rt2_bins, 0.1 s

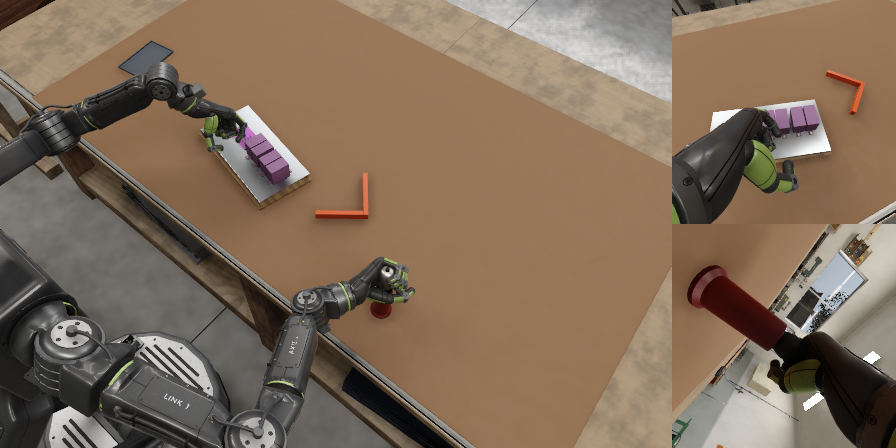R 558 -537 897, 45 -89 -4, 89 45 -5, 0, tips 35 52 113, 20 35 89, 4 36 80, -9 31 70, -24 31 64. L 590 32 886, -25 -48 -84, -97 6 25, 24, tips 17 -20 107, 16 -74 107, 7 -44 74, -10 -40 66, -21 -39 60. Base. Camera 98 -714 1863, 42 35 -84, 64 -77 0

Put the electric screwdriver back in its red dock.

0 128 128 128 128 128 128 37 129 121 126 129 141 126 128 153 131 127 153 136 125 153 142 128 128 128 128 128 128 189 128 128 128 128 128 128 128 128 128 128 128 128 128 128 128 128 128 128
